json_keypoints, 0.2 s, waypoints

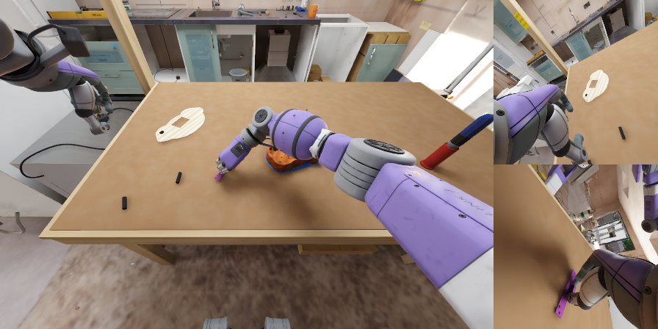R 557 80 780, 27 48 -84, -83 56 5, 6, tips 15 31 124, 16 60 126, 6 45 65, -10 42 57. L 479 290 1033, 0 0 -100, -94 -35 0, 30, tips 16 -15 107, 16 -78 108, 6 -44 74, -10 -40 66. Base. Head 0 50. Camera 181 0 1247, 64 0 -77, 0 -100 0
{"right": {"points": [524.9, 23.3, 880.8, 568.1, 73.1, 779.7, 546.5, 87.5, 780.9], "thumb": [15.1, 31.4, 124.1], "index": [15.7, 60.0, 125.6], "middle": [6.5, 44.9, 64.8], "ring": [-9.8, 42.0, 57.5]}, "left": {"points": [479.4, 289.6, 1152.6, 455.7, 281.3, 1032.6, 503.0, 298.7, 1032.6], "thumb": [15.6, -15.5, 107.4], "index": [15.9, -78.1, 107.6], "middle": [6.3, -43.6, 74.1], "ring": [-10.0, -40.3, 65.5]}, "base": [0.0, 0.0, 0.000], "head": [0.000, 0.871]}

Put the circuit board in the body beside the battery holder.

{"right": {"points": [524.8, 23.3, 900.7, 565.6, 74.7, 799.8, 549.0, 85.9, 800.7], "thumb": [16.2, 38.5, 122.2], "index": [16.7, 53.0, 123.7], "middle": [6.4, 44.4, 64.8], "ring": [-9.8, 41.3, 58.0]}, "left": {"points": [479.4, 289.5, 1153.0, 455.9, 281.3, 1033.0, 502.8, 298.6, 1033.0], "thumb": [15.6, -15.4, 107.4], "index": [15.6, -78.2, 107.6], "middle": [6.3, -43.6, 74.2], "ring": [-10.1, -40.3, 65.6]}, "base": [0.1, -0.2, 0.000]}
